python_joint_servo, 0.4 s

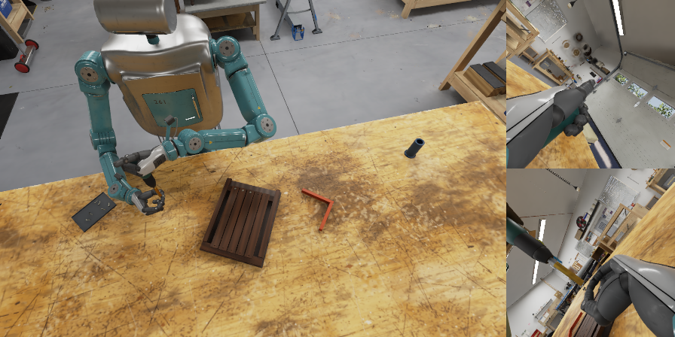R joints 21 20 -25 88 132 -36 -11, 511 -42 145, -8 98 20, 100 8 5, 0, tips 18 39 106, 20 52 108, 6 44 68. L joints 62 21 -57 110 32 -20 116, 498 -118 373, -16 -98 10, -99 15 -7, 0, tips 65 -96 80, 22 -32 67, 5 -29 65. Torso joints 254. Base. Camera 965 223 961, -54 6 -84, 14 99 -3
right.servo_j([0.364, 0.350, -0.434, 1.532, 2.296, -0.633, -0.187])
right.gripper.move(0.000)
right.move_thumb(0.018, 0.039, 0.106)
right.move_index(0.020, 0.052, 0.108)
right.move_middle(0.006, 0.044, 0.068)
left.servo_j([1.089, 0.365, -1.001, 1.913, 0.550, -0.355, 2.027])
left.gripper.move(0.000)
left.move_thumb(0.065, -0.096, 0.080)
left.move_index(0.022, -0.032, 0.067)
left.move_middle(0.005, -0.029, 0.065)
torso.move(0.254)
base.move(0.000, 0.000, 0.000)

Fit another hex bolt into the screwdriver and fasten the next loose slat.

right.servo_j([0.323, 0.353, -0.411, 1.590, 2.282, -0.560, -0.187])
right.move_thumb(0.019, 0.045, 0.103)
right.move_index(0.020, 0.047, 0.105)
right.move_middle(0.006, 0.044, 0.064)
left.servo_j([1.096, 0.367, -1.004, 1.914, 0.553, -0.360, 2.026])
left.move_index(0.022, -0.036, 0.062)
left.move_middle(0.005, -0.034, 0.058)
